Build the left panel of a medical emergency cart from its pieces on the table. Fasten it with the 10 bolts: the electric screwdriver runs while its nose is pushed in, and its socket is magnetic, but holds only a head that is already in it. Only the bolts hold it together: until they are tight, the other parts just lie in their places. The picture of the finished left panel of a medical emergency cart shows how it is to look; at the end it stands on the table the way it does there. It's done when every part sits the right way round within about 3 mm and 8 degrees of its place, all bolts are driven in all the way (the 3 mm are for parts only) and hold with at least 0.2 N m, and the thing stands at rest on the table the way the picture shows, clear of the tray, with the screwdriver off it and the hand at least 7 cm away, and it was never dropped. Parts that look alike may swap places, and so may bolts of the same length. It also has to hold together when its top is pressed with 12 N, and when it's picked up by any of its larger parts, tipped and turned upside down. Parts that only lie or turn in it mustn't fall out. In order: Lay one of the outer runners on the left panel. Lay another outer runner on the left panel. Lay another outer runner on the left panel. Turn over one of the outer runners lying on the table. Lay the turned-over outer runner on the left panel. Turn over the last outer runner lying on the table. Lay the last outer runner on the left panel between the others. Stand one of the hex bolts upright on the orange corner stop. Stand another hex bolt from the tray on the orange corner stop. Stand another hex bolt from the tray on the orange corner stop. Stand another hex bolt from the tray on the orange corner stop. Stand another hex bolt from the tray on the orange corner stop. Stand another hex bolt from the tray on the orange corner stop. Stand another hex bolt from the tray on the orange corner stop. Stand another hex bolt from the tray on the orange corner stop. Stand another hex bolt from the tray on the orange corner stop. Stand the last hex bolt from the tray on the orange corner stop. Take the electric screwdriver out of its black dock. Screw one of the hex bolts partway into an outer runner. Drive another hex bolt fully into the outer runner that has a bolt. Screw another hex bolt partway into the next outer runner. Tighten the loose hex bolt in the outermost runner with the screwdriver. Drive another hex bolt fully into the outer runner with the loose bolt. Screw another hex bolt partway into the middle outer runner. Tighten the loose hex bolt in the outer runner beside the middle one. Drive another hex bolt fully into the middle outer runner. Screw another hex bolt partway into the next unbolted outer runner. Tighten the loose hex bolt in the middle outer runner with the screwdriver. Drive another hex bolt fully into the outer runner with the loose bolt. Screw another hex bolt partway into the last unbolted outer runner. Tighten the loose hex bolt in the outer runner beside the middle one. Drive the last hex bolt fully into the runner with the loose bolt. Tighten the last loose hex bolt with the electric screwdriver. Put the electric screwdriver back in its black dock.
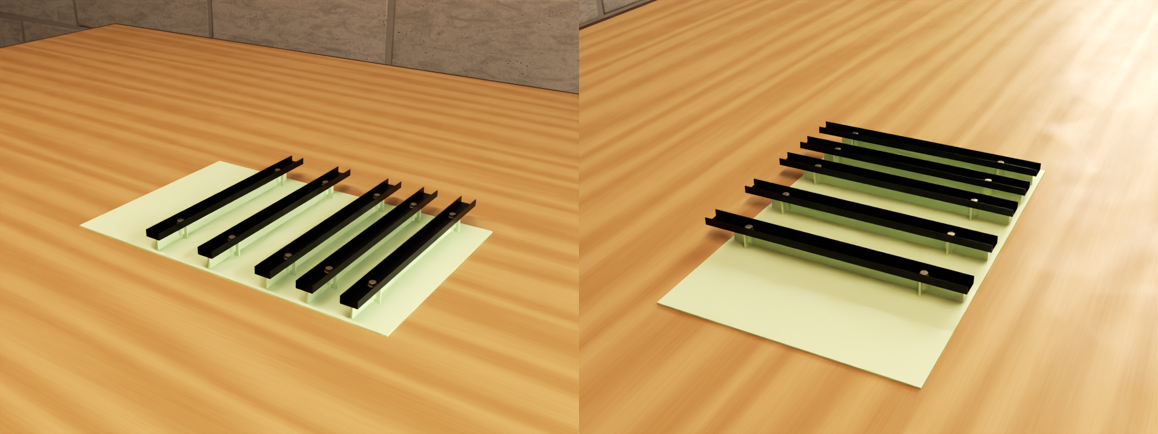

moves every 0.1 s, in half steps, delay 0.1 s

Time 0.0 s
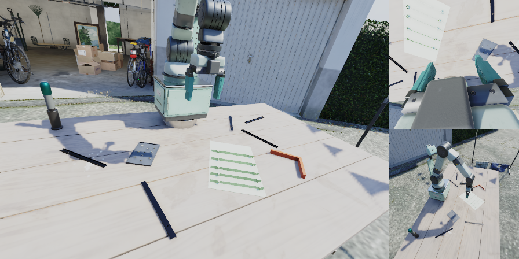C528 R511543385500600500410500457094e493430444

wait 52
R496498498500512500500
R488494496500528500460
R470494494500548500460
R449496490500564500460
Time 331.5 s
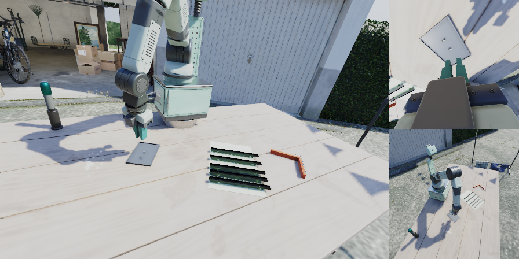C528 R457589393502597523414489550021e477459405

R496486487480566513540
R494492486482562509540
R496496489483554507533
R497500492487544504500
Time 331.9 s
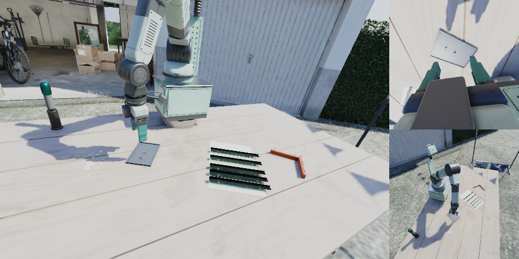C528 R456586390500600507454494588085e478453410

R499502493490532502500
R499504497493522501500
R498504499496514500500
R500504500497508501500
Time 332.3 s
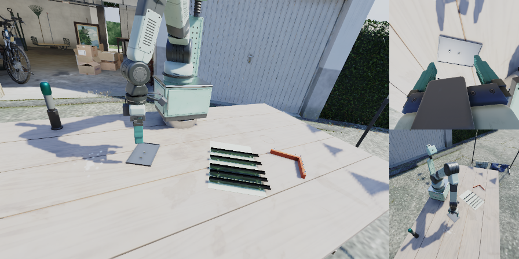C528 R456587389500600501471499596090e477452411

R501504498497504501500
R501506498
hold
hold
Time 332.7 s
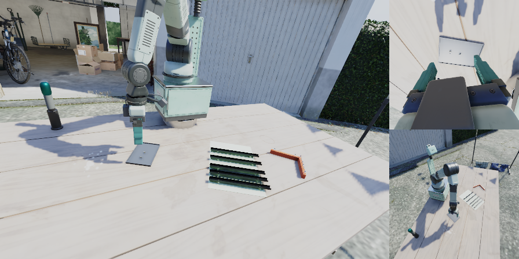C528 R456588389500600500473500596090e475453411

hold
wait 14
R500498500500504500460
R503494499499518497460
R506492501497534496460
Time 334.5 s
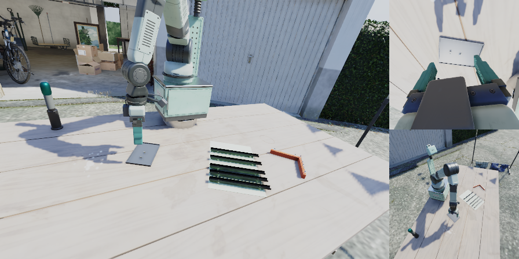C528 R456587389500600500476500597087e475452411

R512496504497554496460
R517502506498570495460
R519512507497578492466
R517524506497576492500
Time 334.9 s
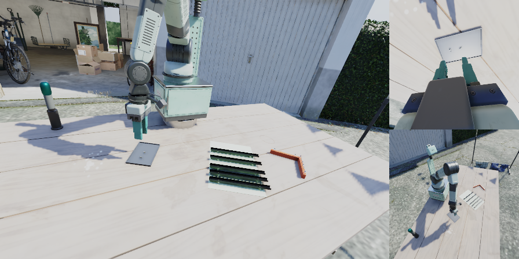C528 R458587390503600497520502598029e476451412

R513536506497576492500
R509546504497568492500
R504550504499550493500
R504548502500534496500e362552512
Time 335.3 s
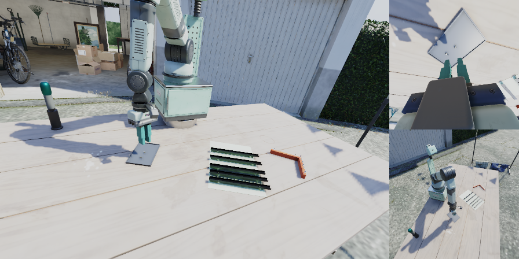C528 R461597391506600493570501571017e456459410

R502536496499518497500e398548512
R502526496
R500520500
R498514499
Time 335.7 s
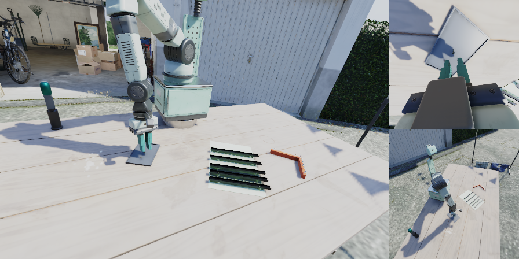C528 R462604391507599492576500565017e442466411

R498508499
R499506502
hold
hold
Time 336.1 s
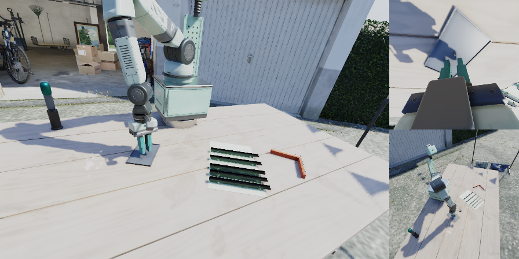C528 R461605391507599492576500565017e439469411

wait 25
R502506501
R504518502
R504522502
R502516501
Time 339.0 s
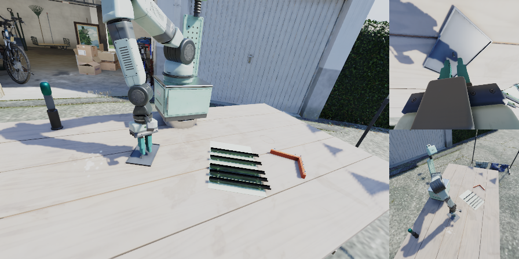C528 R462608392507599492576500565017e436473411

hold
hold
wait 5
R500500500500500500497
hold
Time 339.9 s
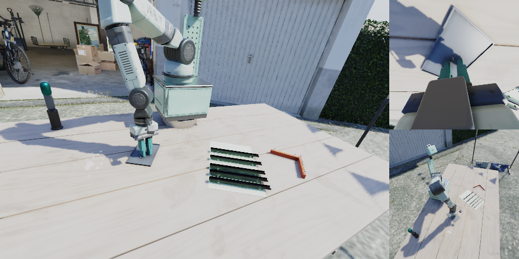C528 R462609391507599492576500565017e435474411

hold
R500500500500500500497
hold
R500500500500500500497
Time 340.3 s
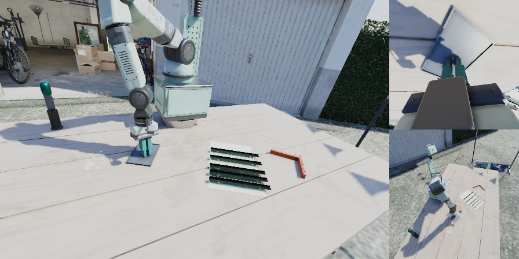C528 R462609391507599492576500565011e435474411

hold
R500500500500500500497
hold
hold
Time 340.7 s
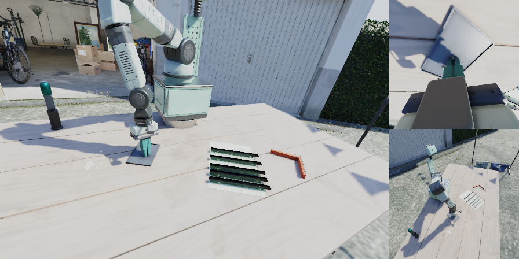C528 R462609391507599492576500565005e435474411

hold
hold
R500500500500500500507
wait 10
R500494500
R504478497502496496500
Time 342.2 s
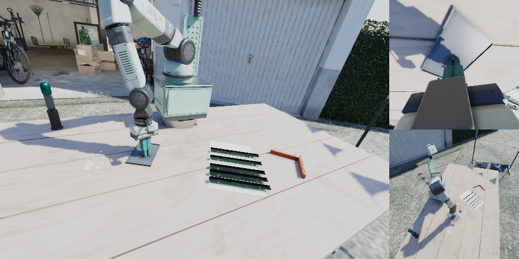C528 R462609391507599492576500565005e436473411

R511470496504492493500
R518474487504488488500
R523482480503486486500
R525484477503484486500
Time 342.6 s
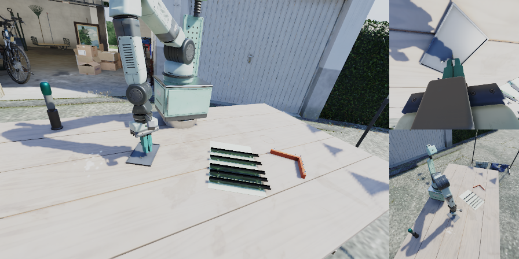C528 R464604390513599494572495569005e452466407

R525488481504484484500
R535486475505480480500
R557484462505476476500
R578484452503474472500
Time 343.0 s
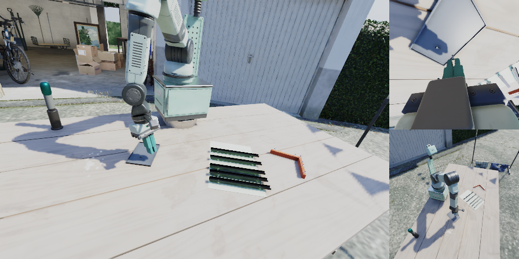C528 R470601385526597499561484578005e468465402

R591486452502474470500
R593488457501476471500
R596490461499478475500
R598492466497480474500
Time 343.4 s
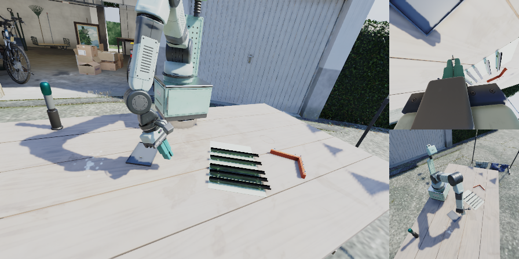C528 R489598375545589508540472587005e474470398

R601496472497482474500
R604498480496484476500
R602498488497486479500
R606498493496486478500
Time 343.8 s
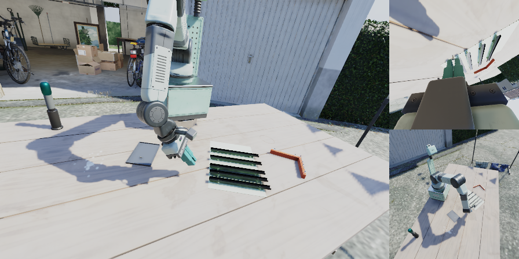C528 R514596368560578515519468593005e480477394

R604500498496486478500
R598500505495488479500
R600498510495490479500
R597498513495490479500
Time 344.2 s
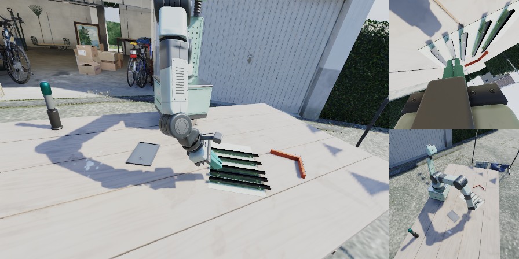C528 R534596368569570519506469595005e483482391

R600496514495488479500
R602496520495490479500
R598498527495492479500
R597498533495492479500
